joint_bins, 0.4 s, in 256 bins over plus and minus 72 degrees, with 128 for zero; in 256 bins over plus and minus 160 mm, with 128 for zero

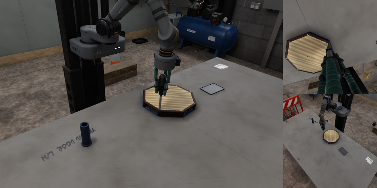R joints -4 -10 36 111 -8 41 -24, 549 99 162, -4 2 -100, 43 -90 -3, 35. Torso joints 802. Base. Camera 1184 -618 715, -63 58 -52, 66 75 4

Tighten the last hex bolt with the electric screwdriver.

128 128 120 128 125 137 126 52 128 128 128 128
